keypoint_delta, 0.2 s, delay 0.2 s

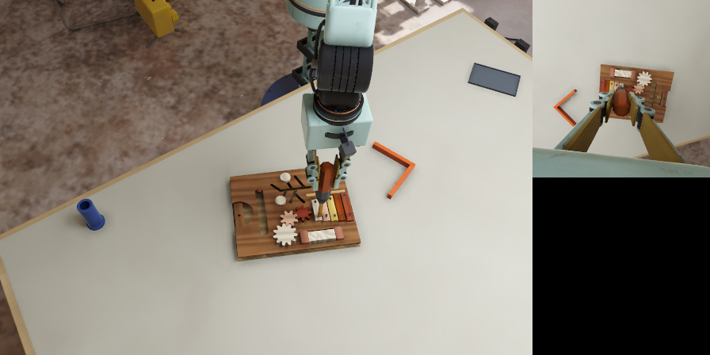R 121 889 583, 0 100 0, -100 0 -9, 33. Base. Camera 1103, -1 83 55, 100 1 0

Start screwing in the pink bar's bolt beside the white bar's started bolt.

R517492500468501498534501504 B500500500
